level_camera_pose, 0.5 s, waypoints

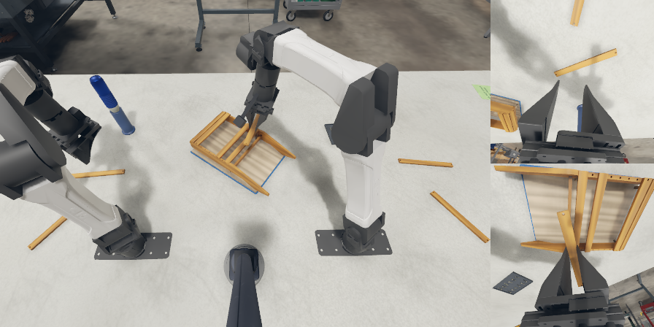R 25 493 453, -8 99 10, -93 -11 34, 15. L -469 520 358, 10 99 6, -87 6 49, 44. Camera 1392, 0 84 55, 100 0 0
R506623363492599510407489534015 L383630340510599506413506549044

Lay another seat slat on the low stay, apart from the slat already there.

R489629357491599508422488561011 L368635316506600507414502550044
